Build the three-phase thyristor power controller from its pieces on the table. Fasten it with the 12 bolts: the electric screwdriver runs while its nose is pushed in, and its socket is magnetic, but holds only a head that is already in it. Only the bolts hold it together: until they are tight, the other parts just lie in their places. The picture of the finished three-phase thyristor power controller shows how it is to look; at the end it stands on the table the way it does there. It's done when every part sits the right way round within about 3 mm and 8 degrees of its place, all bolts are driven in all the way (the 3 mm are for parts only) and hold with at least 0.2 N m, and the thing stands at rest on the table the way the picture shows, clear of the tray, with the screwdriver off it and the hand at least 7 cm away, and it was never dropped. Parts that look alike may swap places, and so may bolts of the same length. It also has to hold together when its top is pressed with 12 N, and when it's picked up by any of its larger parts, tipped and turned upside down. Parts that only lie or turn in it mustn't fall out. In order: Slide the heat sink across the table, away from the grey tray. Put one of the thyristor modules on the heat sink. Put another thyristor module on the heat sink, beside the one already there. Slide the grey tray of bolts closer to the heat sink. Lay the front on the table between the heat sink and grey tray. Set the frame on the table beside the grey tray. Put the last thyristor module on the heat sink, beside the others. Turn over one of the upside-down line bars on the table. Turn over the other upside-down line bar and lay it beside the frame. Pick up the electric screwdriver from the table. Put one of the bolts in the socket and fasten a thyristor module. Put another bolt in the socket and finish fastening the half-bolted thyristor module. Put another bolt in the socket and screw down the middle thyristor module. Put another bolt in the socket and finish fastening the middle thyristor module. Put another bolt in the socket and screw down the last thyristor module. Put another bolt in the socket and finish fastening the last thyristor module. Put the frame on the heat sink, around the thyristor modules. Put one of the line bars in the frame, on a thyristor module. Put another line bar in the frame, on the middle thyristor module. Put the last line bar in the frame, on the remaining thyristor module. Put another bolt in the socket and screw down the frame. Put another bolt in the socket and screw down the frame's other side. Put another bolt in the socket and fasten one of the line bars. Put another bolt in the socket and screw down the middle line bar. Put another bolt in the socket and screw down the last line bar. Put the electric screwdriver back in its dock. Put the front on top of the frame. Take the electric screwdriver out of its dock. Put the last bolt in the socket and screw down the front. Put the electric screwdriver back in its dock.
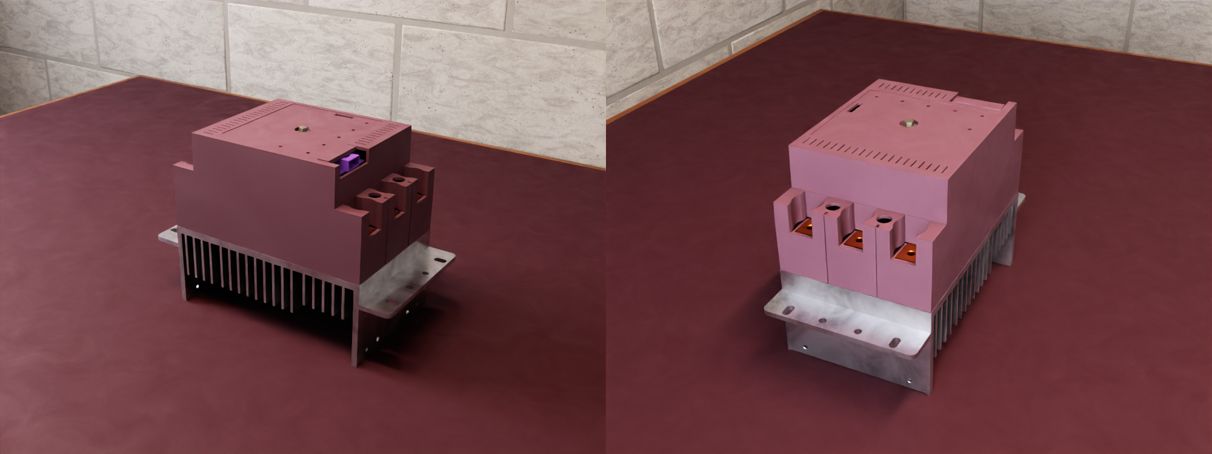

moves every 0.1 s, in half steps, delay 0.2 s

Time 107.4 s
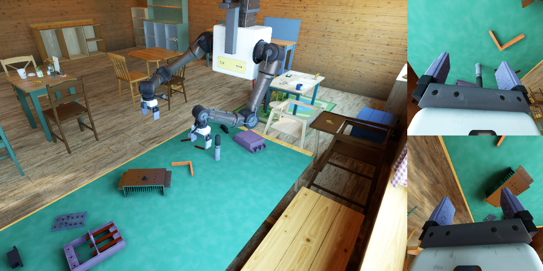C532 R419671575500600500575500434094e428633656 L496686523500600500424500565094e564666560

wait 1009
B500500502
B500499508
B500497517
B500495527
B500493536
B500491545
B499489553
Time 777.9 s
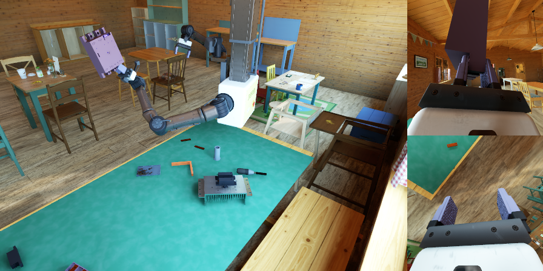C532 R458611703475590464409466478082e530613753 L374599596454426451416518552026e433680563

L458498400500486482500e508484450
L461500397500484482500
L465498395498484480500
L469500396498486480500
L473504395500488482500
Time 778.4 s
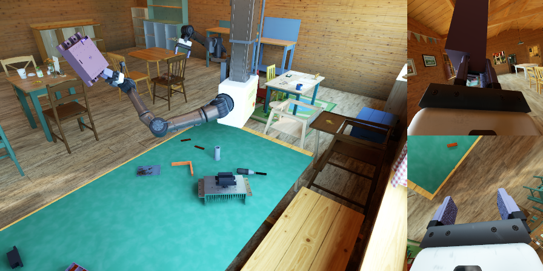C532 R458611703475590464409466478082e530613753 L361598567448436443415534539026e435676551

L477508393498488480500e518486447
L480512390498486480500
L484514391498486480500
L487514393498488480500
L489514395498488480500e527484449
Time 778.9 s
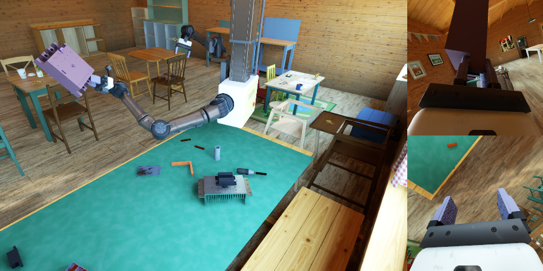C532 R458611703475590464409466478082e530613753 L354601538444446437419551529026e439673538

L493516396498490480500
L500518393498490480500
L506522393497490479500
L507526394497490479500
L512526395497490479500
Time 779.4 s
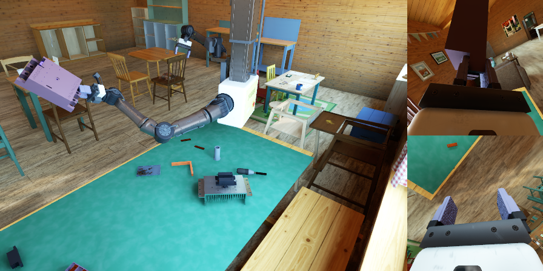C532 R458611703475590464409466478082e530613753 L352605513441457432427564523026e445670526

L514528395497490479500
L517530398497492479500
L516534399498492480500
L522534401497492482500
L529536405495494481500e553474448
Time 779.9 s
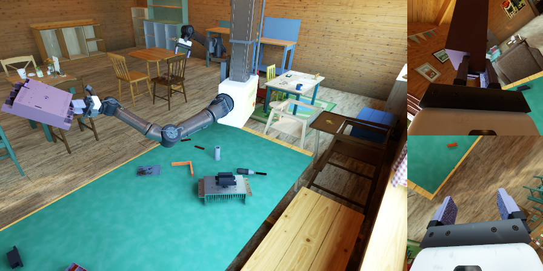C532 R458611703475590464409466478082e530613753 L356614483438469428442580516026e455667513

L537536406497494479500
L539536405497494479500
L538538407497494479500
L541540407497496479500
L544542409498496480500
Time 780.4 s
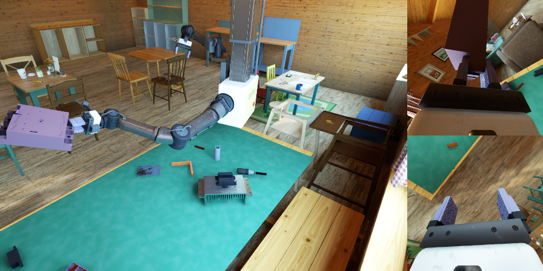C532 R458611703475590464409466478082e530613753 L363623461437480425456589512026e469660501

L549544413497496482500
L551548417497496482500
L553550417497496479500
L554552420497496479500
L553556424497498482500
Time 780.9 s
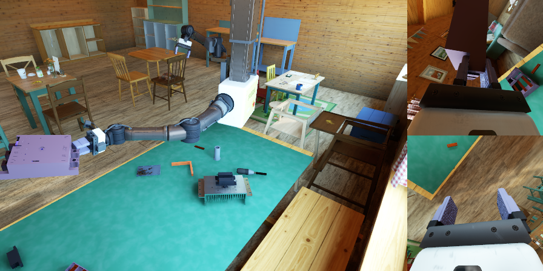C532 R458611703475590464409466478082e530613753 L375635437436491424474596510026e483646493

L554560428497498482500
L556562432497498482500
L556562432496498483500
L555562437497498485500
L548556446497498485500
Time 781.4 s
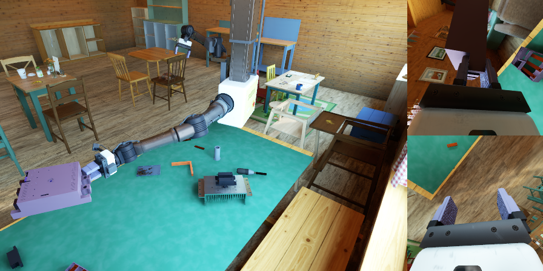C532 R458611703475590464409466478082e530613753 L390653416437503423495599508026e490640491

L540544458497498487500
L525526474
hold
hold
hold
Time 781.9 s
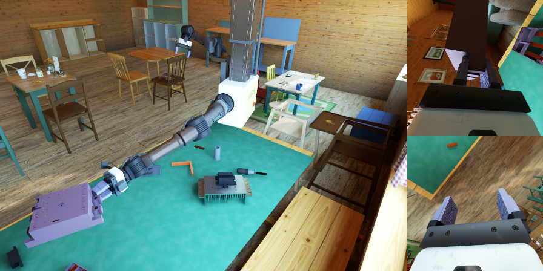C532 R458611703475590464409466478082e530613753 L401665405438509422505600508026e492642490

hold
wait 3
R500504500 L500502500
R500514500 L500512500496500502500
R500526500e500526500 L498522499e501530498
R500536500e498540496 L498534499e500542500
